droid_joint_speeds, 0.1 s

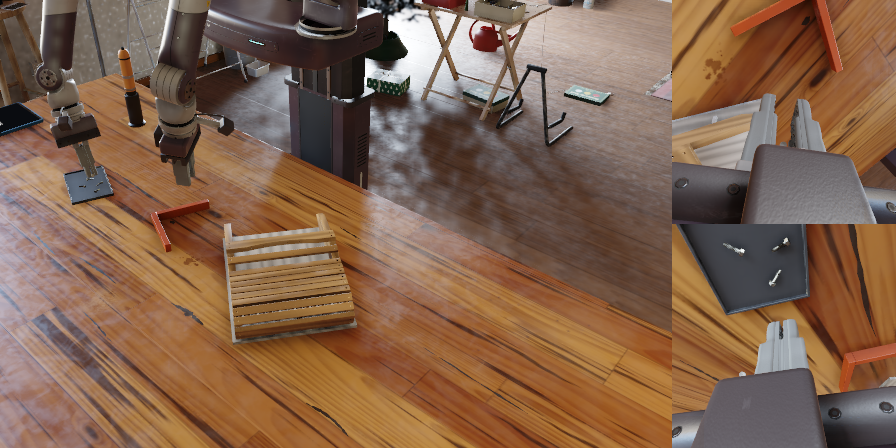R joints 8 56 41 64 40 27 65, 466 -182 72, 1 29 -96, -94 34 9, 2. L joints -1 30 54 73 24 32 -76, 417 132 166, -12 -21 -97, -81 -54 22, 17. Torso joints 835. Base. Camera 1026 1089 825, -60 -55 -58, -67 74 0

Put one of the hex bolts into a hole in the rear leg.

[-0.20, -0.12, 0.16, -0.20, 0.64, 0.55, -0.79, 1.00, 0.07, 0.40, 0.11, -0.83, 1.11, 0.78, -1.86, 0.82, 0.000, 0.000, 0.000, 0.00]
